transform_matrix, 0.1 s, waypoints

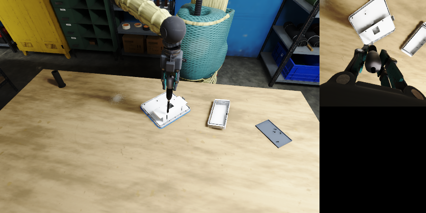R 696 185 266, 1 0 -100, -41 91 0, 32. Base. Camera 1209 475 750, -57 -38 -73, -55 83 -1
matrix: -0.912 -0.411 0.015 0.696 -0.411 0.912 0.002 0.185 -0.014 -0.004 -1.000 0.266; gripper: 0.032
base: 0.000 0.000 0.000

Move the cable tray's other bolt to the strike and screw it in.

matrix: -0.937 -0.349 0.033 0.680 -0.348 0.937 0.013 0.174 -0.036 0.001 -0.999 0.286; gripper: 0.000
